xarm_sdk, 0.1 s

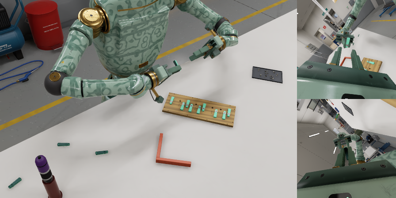R 453 -48 966, -1 100 -8, -56 -7 -83, 11. L 446 55 984, -3 -100 -6, -53 7 -85, 30. Base. Camera 1151 -735 1704, -58 45 -68, 61 79 1
right.set_servo_cartesian([453.3, -48.5, 966.2, -95.6, 34.0, -2.6])
right.set_gripper_position(83)
left.set_servo_cartesian([446.4, 55.3, 984.4, -94.2, -31.8, -179.4])
left.set_gripper_position(233)
base.move(0.0, 0.0, 0.0)

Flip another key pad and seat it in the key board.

right.set_servo_cartesian([457.4, -21.1, 972.7, -90.5, 36.0, -0.5])
right.set_gripper_position(58)
left.set_servo_cartesian([437.3, 41.3, 991.5, -89.4, -35.8, -181.8])
